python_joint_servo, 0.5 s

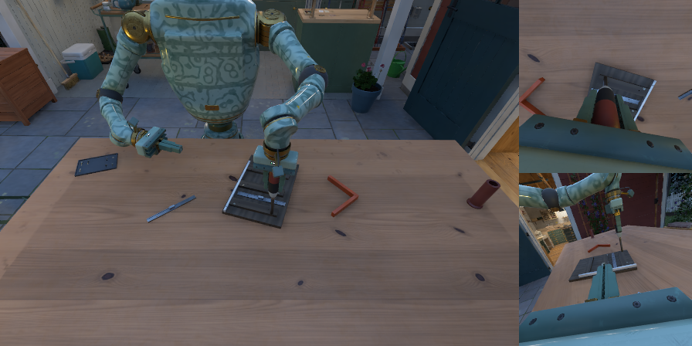R joints 19 38 -32 106 -77 47 -91, 445 -73 153, 27 96 -9, 96 -27 0, 2. L joints 81 29 -68 63 108 -115 -125, 614 245 156, 1 -1 -100, -23 -97 0, 32. Torso joints 308. Base. Camera 1119 200 690, -72 0 -69, -1 100 1
right.servo_j([0.324, 0.666, -0.553, 1.854, -1.339, 0.824, -1.590])
right.gripper.move(0.002)
left.servo_j([1.411, 0.498, -1.184, 1.092, 1.892, -2.014, -2.181])
left.gripper.move(0.032)
torso.move(0.308)
base.move(0.000, 0.000, 0.000)

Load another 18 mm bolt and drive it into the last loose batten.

right.servo_j([0.322, 0.666, -0.553, 1.854, -1.338, 0.824, -1.591])
right.gripper.move(0.000)
left.servo_j([1.420, 0.500, -1.185, 1.095, 1.907, -2.026, -2.159])
left.gripper.move(0.022)
